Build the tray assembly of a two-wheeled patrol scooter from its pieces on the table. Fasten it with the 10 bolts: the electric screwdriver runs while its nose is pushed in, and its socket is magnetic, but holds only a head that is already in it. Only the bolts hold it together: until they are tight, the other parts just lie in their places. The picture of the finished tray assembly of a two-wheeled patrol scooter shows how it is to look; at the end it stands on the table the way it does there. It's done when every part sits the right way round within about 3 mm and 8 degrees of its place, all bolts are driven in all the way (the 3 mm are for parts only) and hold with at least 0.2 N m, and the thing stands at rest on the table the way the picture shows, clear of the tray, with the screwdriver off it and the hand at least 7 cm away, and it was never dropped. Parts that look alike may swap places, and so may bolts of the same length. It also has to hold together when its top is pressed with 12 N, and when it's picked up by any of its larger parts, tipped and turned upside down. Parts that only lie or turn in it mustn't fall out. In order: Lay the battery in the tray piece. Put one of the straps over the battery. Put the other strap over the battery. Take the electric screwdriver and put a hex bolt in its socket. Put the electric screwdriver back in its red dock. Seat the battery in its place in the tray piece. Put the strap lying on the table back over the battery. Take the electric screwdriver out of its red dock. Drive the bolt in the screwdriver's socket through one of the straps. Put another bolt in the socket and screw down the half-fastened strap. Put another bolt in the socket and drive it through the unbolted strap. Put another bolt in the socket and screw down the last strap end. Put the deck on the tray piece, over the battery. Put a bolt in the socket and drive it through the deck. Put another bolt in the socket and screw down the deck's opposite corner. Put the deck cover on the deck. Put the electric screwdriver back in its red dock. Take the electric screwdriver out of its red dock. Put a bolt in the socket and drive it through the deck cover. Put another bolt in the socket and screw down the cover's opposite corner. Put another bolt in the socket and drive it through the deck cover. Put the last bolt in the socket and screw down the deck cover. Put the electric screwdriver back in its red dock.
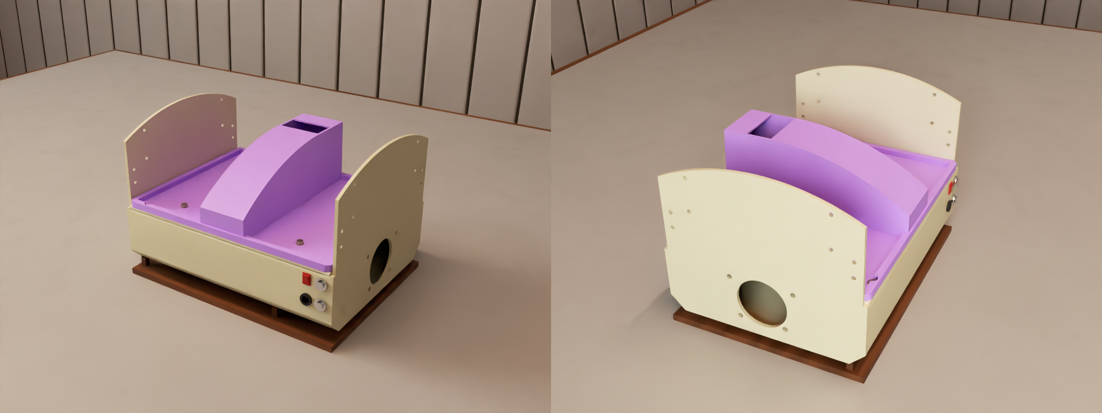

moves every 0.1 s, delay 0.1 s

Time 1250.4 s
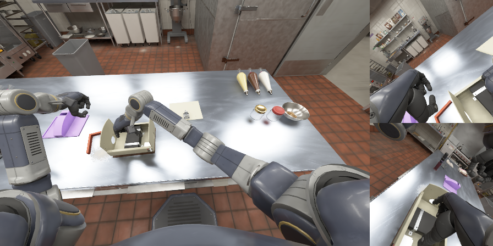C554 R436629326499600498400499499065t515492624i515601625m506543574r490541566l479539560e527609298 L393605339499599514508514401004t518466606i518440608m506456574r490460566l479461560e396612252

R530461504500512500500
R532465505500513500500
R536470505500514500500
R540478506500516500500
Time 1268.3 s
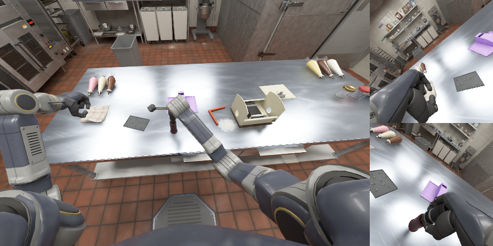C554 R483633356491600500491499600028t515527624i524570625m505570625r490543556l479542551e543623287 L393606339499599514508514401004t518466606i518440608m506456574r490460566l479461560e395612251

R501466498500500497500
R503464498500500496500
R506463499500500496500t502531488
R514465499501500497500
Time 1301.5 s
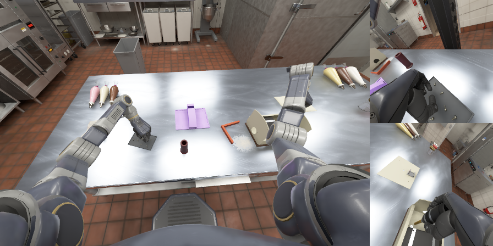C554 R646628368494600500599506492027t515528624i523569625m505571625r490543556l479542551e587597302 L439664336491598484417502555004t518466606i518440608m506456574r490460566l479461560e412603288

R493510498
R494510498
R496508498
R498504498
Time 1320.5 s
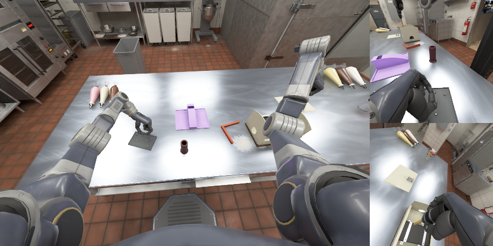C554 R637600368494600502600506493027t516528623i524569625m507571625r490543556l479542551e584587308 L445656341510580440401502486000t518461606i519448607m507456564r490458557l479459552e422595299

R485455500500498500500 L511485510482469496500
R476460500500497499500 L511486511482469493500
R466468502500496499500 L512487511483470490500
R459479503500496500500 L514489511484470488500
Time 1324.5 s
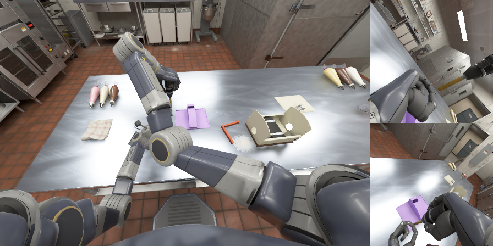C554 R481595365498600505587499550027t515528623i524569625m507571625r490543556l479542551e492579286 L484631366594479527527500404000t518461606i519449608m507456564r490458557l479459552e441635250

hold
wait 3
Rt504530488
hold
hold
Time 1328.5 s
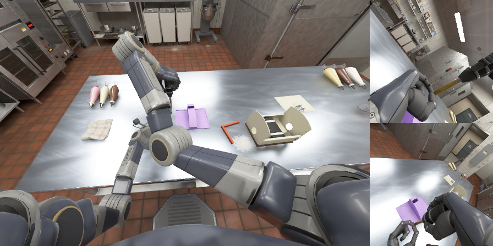C554 R482595365498600505587499550027t515528623i524569625m506571625r490543556l479542551e492579286 L483627366594479526528503404000t518460606i520449608m507456564r490458557l479459552e440635250

L501504500
R501499499 L501505499
L501504499
L501502499
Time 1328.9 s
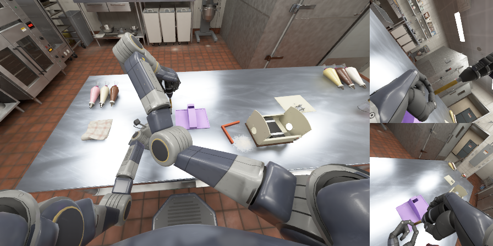C554 R481595365498600505587499550027t515528623i524569625m506571625r490543556l479542551e492579286 L483629367594479526527503404000t518460606i520449608m507456564r490458557l479459552e440635251

hold
hold
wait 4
L500501498i500503498
L500503499m500500501r500500501
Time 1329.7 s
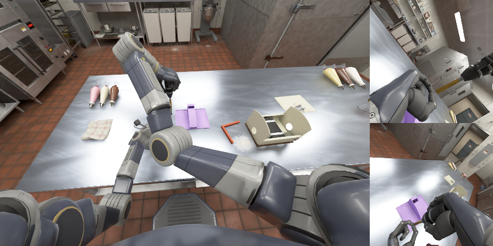C554 R481595365498600505587499550027t515528623i524569625m506571625r490543556l479542551e492579286 L483629367594479526527503404000t518460606i520449608m507456564r490458557l479459552e440635251

L500505499t500498499l500500501
L501506499i501502498m500500502r500500501
L501504499r500500501l500500501
Lm500500502r500500501
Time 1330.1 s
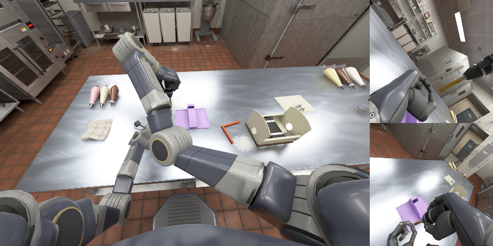C554 R481595365498600505587499550027t515528623i524569625m506571625r490543556l479542551e492579286 L483632367594479526528503404000t518460606i520449608m507456566r490458558l478459553e441635251

L501499499i500502499r500500501l500500501
hold
hold
Lr500501501l501501501
Lm500500501
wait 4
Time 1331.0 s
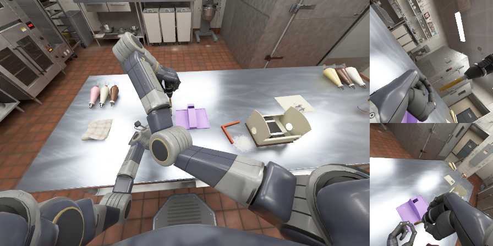C554 R481595365498600505587499550027t515528623i524569625m506571625r490543556l479542551e492579286 L483632367594479526528503404000t518460606i520450607m507456568r490459560l479460555e441635251

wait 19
R502498499501499500500 L500499499500500502500
R507497500501494499500 L496501500498501508500
R512496503500489498500 L491504500495502515500
R519495506500483498500 L485506500494503523500
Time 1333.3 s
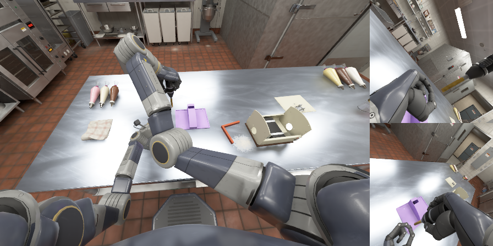C554 R484595366499600506582498557027t515528623i524569625m506571625r490543556l479542551e493582285 L481633367596491525526503403000t518460606i520450607m507456568r490459560l479460555e439634251

R524494507501478498500 L483508500493503530500
R526493507502476497500 L481510501492503533500t500499500i500499500m500500502r500500501l500500501
R527492507502476497500 L480511501493503534500t500501500i499496500r500501504l500500502
R527493507502477497500 L480512501493503534500t500503501i499494501m500499504r500501505e477490516
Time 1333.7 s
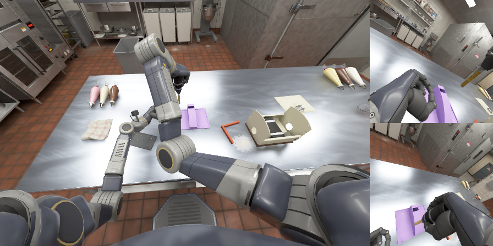C554 R495592370500600507556494582027t515528623i524569625m506571625r490543556l479542551e496591284 L472640367590539519520503402000t518460606i519448607m507456569r490459562l479460556e431632254

R527494508502477497500 L482512501494503533500i499494501m500500502l500500502
R527494509502476497500 L482512501495503533500t500505500i499494500m500500502
R527493509502476498500 L483512501495503534500t500504500m500500502r500500501l500500502
R527493508503476498500 L484512501495504534500
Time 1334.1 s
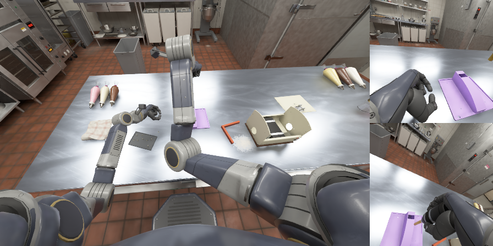C554 R506590374501599510523490597027t515528623i524569625m506571625r490543556l479542551e501595288 L463647368559580510514502401002t518465606i518441607m507456572r490460566l479460558e424628261

R527494507503477498500 L485511501496503533500l500501502
R522496506502481499500 L488509500497502528500m499501501
R515497504502486500500e506497509 L491506499498502520500e494491513
R507497501502492500500 L495503499499501511500
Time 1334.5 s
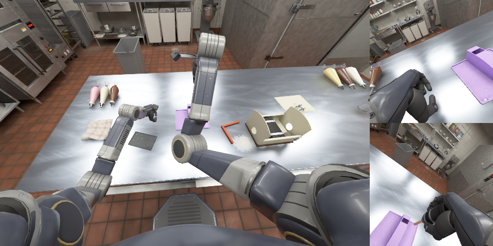C554 R515589378499599514494486599027t515528623i524569625m506571625r490543556l479542551e505596292 L455653368523597503509502400003t518466606i518440607m506456574r490460566l479461560e420624268

hold
hold
hold
hold
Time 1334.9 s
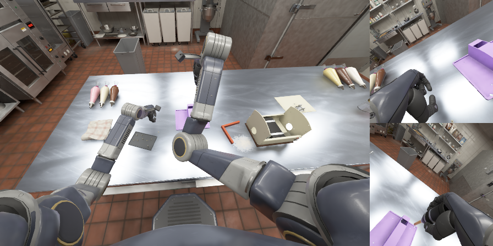C554 R515589378499599515491485599027t515528623i524569625m506571625r490543556l479542551e505596292 L455653368519598503509502400003t518466606i518440607m506457574r490460566l479461560e420623268

hold
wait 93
Re508504505
Re518511509
Re524513511
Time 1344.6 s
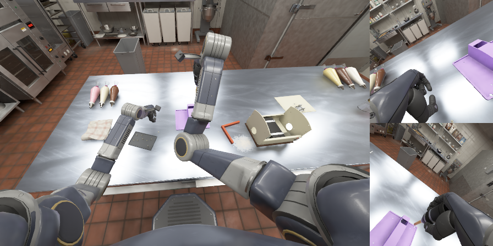C554 R515588378499599515491485599027t515528623i524569625m506571625r490543556l479542551e509598294 L455653368519598503509502400003t518466606i518440607m506457574r490460566l479461560e420623268

Re525512512
Re525510511
Re526508511
Re526506510
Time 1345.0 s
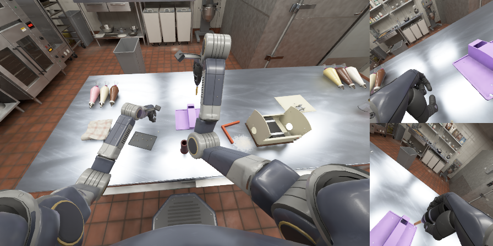C554 R515589378499599515491485599027t515528623i524569625m506571625r490543556l479542551e520603299 L455653368519598503509502400003t518466606i518440607m506457574r490460566l479461560e420623268

Re520504508
hold
hold
hold
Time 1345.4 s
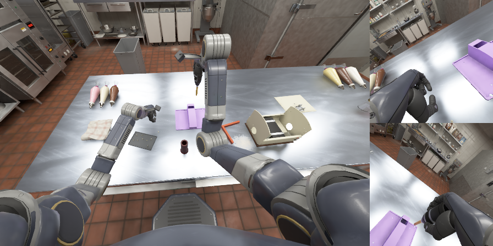C554 R515589378499599514492485599027t515528623i524569625m506571625r490543556l479542551e525604301 L455653368519598503509502400003t518466606i518440607m506457574r490460566l479461560e420623268

hold
hold
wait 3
L501501497500501500500
L504507491500505500500
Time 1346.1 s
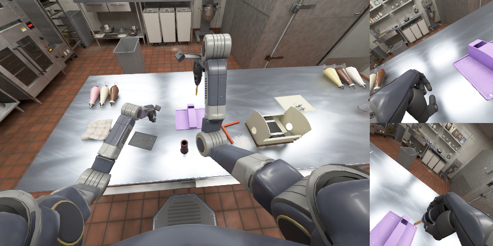C554 R515589378499599515491485599027t515528623i524569625m506571625r490543556l479542551e525604301 L455653367519598503508502400003t518466606i518440607m506457574r490460566l479461560e420624268

L508514483500508500500
L513521475500512501500
L515525471500514501500
L512521475500513500500
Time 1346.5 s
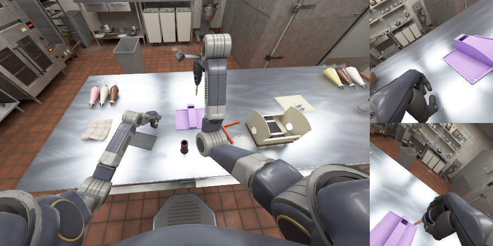C554 R515589378499599515491485599027t515528623i524569625m506571625r490543556l479542551e525604301 L459662358519598500491501400003t518466606i518440607m506457574r490460566l479461560e422628259

L507515481500509500500
R501499499 L503508490500505500500
hold
L500499499
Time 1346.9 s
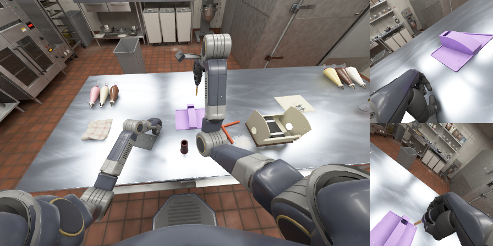C554 R515589378499599515491485599027t515528623i524569625m506571625r490543556l479542551e525604301 L461666353519598498482502402003t518466606i518440607m506457574r490460566l479461560e424630255

hold
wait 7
Lt500498500i500502500
L501502500t500495500i501504501
L502504501i501504501
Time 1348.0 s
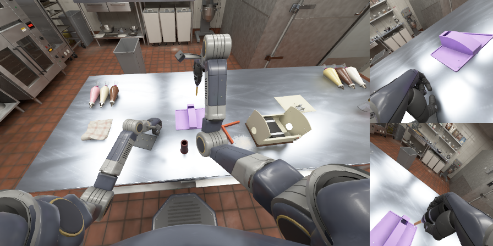C554 R515589378499599515491485599027t515528623i524569625m506571625r490543556l479542551e525604301 L461666353519598498482502402002t518465606i518441608m506457574r490460566l479461560e424630255

L502505501i501505500
L502506500i500505499
L501507499t500499500i500505499
L501506498t500502500i500502500
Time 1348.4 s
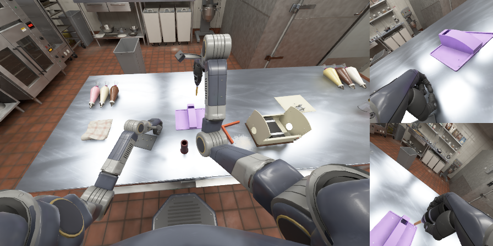C554 R515589378499599515491485599027t515528623i524569625m506571625r490543556l479542551e525604301 L462669354519598498482501402000t518461606i519447608m506457574r490460566l479461560e425630255

L501503499t500498498i501504498m500500499r500499498l500500498
L500501499t500497498i501504498m501500497r500500497l501500497
L497499500r500500497
L494499501t500497499i500503499m500500497r500500497l501499497
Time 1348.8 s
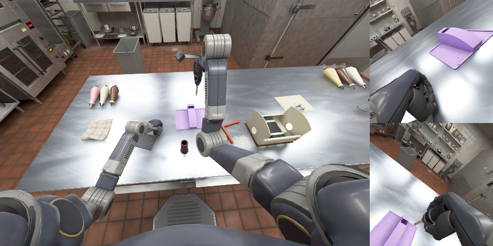C554 R515589378499599515491485599027t515528623i524569625m506571625r490543556l479542551e525604301 L462671354519598498482502402000t518461606i520450607m506457572r490460564l479461558e425630255

L492499501m500500497r500500497
L492499500t500497499m500500497r500500497l500500498e494497501
L492499500t501496498i501503498m500500497r500500497l500500498
L493499500m500500497l500500498
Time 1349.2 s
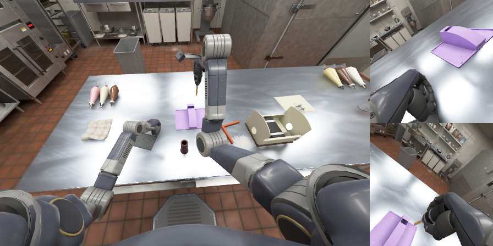C554 R515589378499599515491485599027t515528623i524569625m506571625r490543556l479542551e525604301 L458671354519598498482502402000t517461606i519450607m507457568r491460560l479461555e423630255

L493500500r499499498l500499498
L493500501t500496499m500499498
L495499500r500499499l500499499
Lm500499499r500498499
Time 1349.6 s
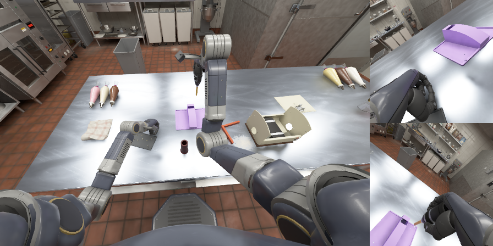C554 R515589378499599515491485599027t515528623i524569625m506571625r490543556l479542551e525604301 L455671355519598498482502402000t517461606i520450607m507456565r490459558l479460553e422629255

hold
hold
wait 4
L501498499
L500492499t501499499i500500499m500500502r500501502l500500501
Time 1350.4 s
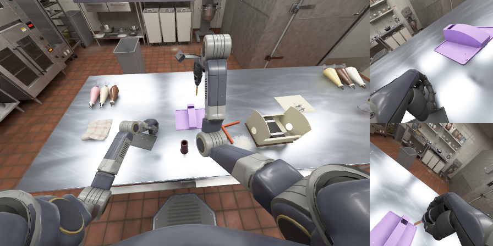C554 R515589378499599515491485599027t515528623i524569625m506571625r490543556l479542551e525604301 L455671355519598498482502402000t517460606i520450607m507456565r490457557l479459552e422629255

L498486499t500503500i499495500m500500506r500500504
L493484500t500506500i498491500m500502508r500501504l500501504
L490485500i499492501m500501507r500503504
L493491499i499495501r500502504
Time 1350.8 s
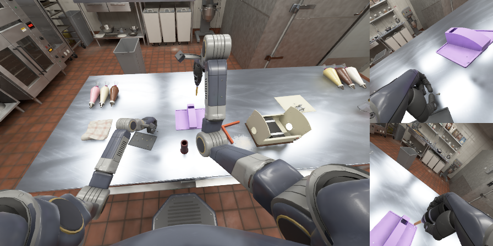C554 R515589378499599515491485599027t515528623i524569625m506571625r490543556l479542551e525604301 L452665355519598498482502402001t517465606i519442607m507457573r490459562l478460556e420629255

Lr500501504l500500502
L500499499r500500502
Lr500499502l500500502
hold
hold
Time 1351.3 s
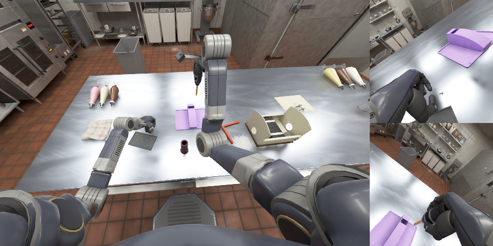C554 R515589378499599515491485599027t515528623i524569625m506571625r490543556l479542551e525604301 L451664355519598498482502402003t517466606i518440608m507457574r490460566l478460559e420628255

Ll501500501
hold
hold
Ll500501501
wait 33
L501499501500506500500
L502499502500515500500
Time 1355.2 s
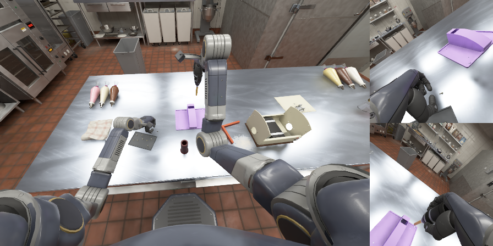C554 R515589378499599515491485599027t515528623i524569625m506571625r490543556l479542551e525604301 L451664356519598497479502402003t517466606i518440608m507457574r490459567l479461560e419628256

L502500504500524500500
L501501505500530500500
L501500505501528500500
L502498503501522500500
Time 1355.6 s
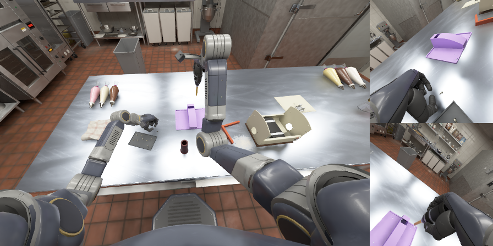C554 R516589378499599515491485599027t515528623i524569625m506571625r490543556l479542551e525604300 L452665358516598491442502419003t517466606i518440608m507457574r490459567l479461560e413621266

L501498500500513500500
hold
L501499499
hold
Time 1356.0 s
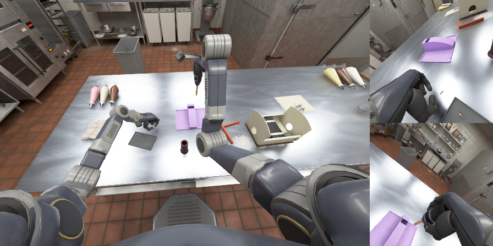C554 R515589378499599515491485599027t515528623i524569625m506571625r490543556l479542551e525604301 L452664358515598489433502426003t517466606i518440608m507457574r490459567l479461560e412619270

hold
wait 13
L501500498
L503503497
L505507495501499500500
